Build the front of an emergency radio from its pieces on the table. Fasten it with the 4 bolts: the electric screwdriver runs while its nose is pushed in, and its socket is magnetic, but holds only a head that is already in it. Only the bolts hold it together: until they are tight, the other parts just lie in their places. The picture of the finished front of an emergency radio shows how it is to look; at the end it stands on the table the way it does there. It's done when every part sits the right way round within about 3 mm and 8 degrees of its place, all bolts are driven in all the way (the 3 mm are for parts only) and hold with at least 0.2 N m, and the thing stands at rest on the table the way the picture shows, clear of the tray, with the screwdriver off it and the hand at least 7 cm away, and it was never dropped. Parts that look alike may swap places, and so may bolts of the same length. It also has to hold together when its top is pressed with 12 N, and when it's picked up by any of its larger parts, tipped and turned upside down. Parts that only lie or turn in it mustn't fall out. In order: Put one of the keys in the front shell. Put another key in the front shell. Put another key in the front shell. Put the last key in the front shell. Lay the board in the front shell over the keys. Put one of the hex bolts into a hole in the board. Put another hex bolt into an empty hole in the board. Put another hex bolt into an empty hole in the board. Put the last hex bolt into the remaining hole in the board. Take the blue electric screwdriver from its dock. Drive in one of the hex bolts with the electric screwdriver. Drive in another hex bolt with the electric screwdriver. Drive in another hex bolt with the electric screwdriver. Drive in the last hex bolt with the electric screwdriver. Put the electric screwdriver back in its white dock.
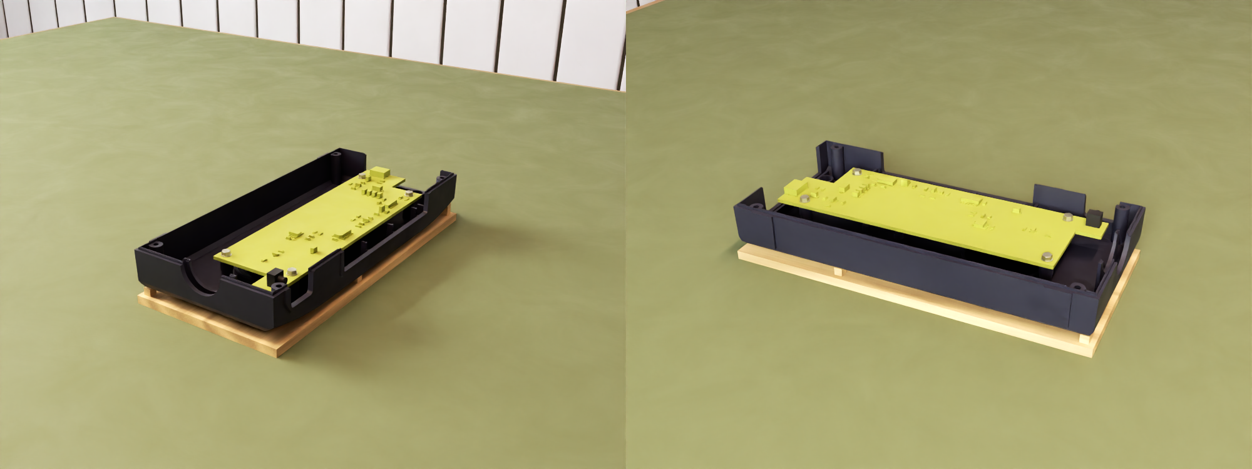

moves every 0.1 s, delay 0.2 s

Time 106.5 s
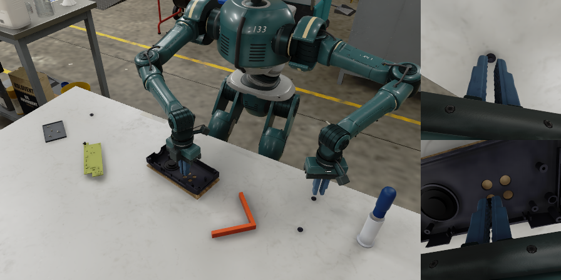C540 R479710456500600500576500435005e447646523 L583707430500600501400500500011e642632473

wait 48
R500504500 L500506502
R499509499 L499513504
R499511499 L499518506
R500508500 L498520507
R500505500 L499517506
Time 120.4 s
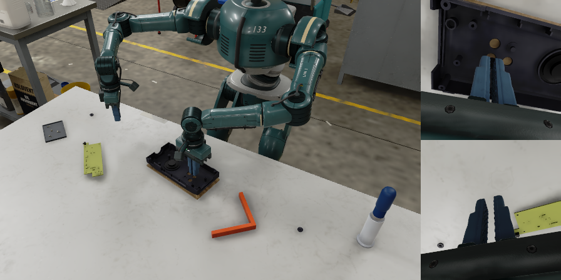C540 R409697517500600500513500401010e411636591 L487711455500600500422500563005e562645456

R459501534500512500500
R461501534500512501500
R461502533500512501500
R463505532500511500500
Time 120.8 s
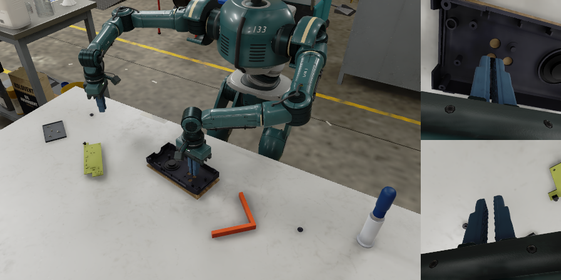C540 R392697532500600500495500400010e412635603 L487711455500600500422500563005e562645456

R465508531500511500500
R469512527500510500500
R473516523500508500500
R483517515501505501500
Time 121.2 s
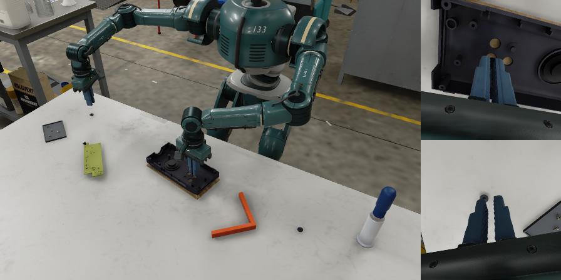C540 R378700545500600500479500402010e414635609 L487711455500600500422500563005e562645456

R492516507e500499499
R498510501
R500504500500500500500
hold
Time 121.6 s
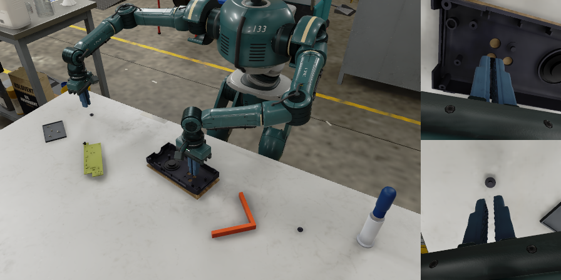C540 R373706549499600501474500403010e414635608 L487711455500600500422500563005e561644456

hold
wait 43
R501502499 L500502500
R503509499 L500507500
R505515498 L500510500
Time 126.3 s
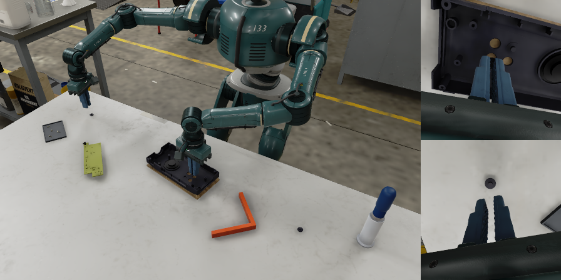C540 R373707549500600501474500403010e414635608 L487711455500600500422500563005e561644456

R507519497 L499510500
R506519497 L499507500
R504515499
R501509500 L500504500
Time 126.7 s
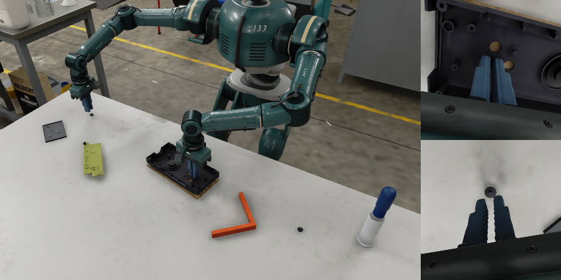C540 R375713548500600501475500403010e414636607 L487714455500600500422500563005e561646457

R500504499 L500503500
R500501500500500500490
hold
R500501500
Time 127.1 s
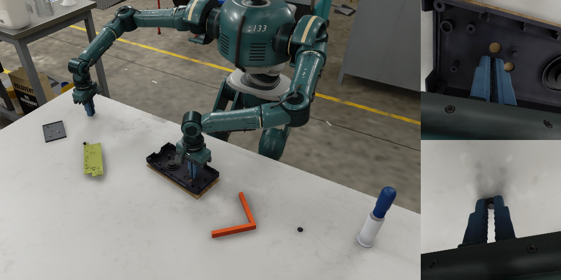C540 R376716548499600501474500403010e414637607 L487715455500600500422500563005e561646457

hold
hold
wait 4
Re501509503
hold
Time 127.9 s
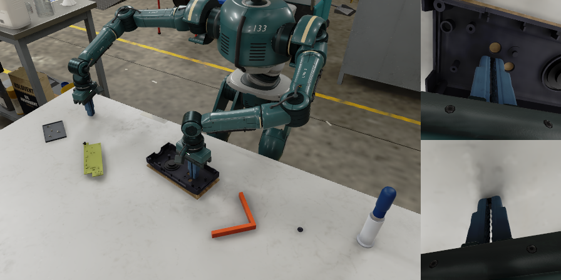C540 R376716548499600501474500403005e414637607 L487715455500600500422500563005e561646457

hold
hold
hold
hold
hold
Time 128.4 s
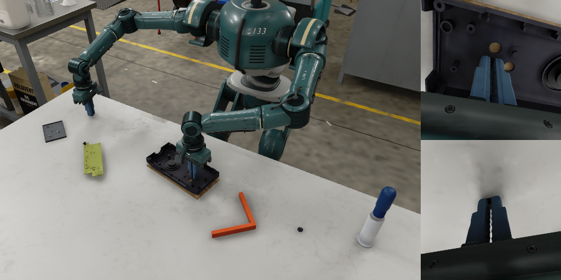C540 R376716548499600501474500403005e414639607 L487715455500600500422500563005e561647457

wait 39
R500499500
R500492500 L500500500
R501484498 L500499500500500500515
R507480493500498500500 L500499500500500500505
R514479487500495500500
R522482481500493500500
